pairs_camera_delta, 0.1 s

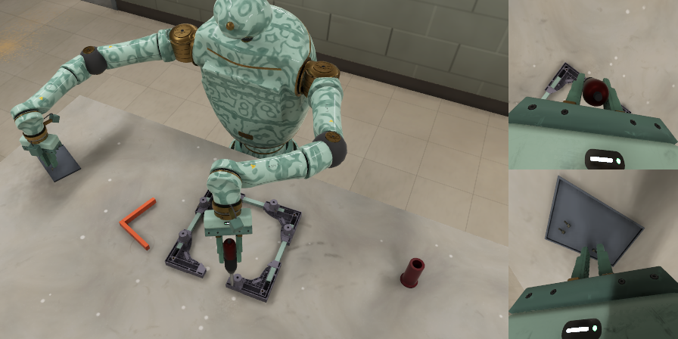R -686 -23 1506, 1 67 74, 98 13 -13, 15. L -59 214 1092, 3 93 38, -100 5 -5, 32. Base. Camera 1134, 0 -67 -74

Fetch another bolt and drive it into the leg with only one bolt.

R: position x=+0 y=+0 z=+0 | L: position x=+0 y=+0 z=+0 grip=-10
